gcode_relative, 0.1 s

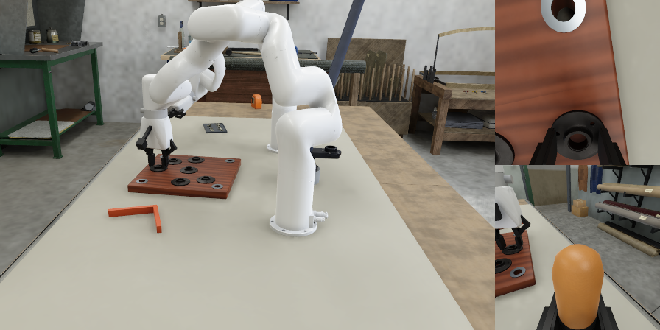R 542 -337 124, 48 83 -30, 87 -50 1, 31. L 491 -4 56, 0 0 -100, 95 -32 0, 42. Camera 164 1414 565, 2 -94 -34, -100 -3 2

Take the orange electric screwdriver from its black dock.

T1 G91 G1 X0.5 Y-0.2 Z14.2 A0.0 B0.0 C0.0 S20.2
T2 G91 G1 X0.2 Y-2.2 Z15.9
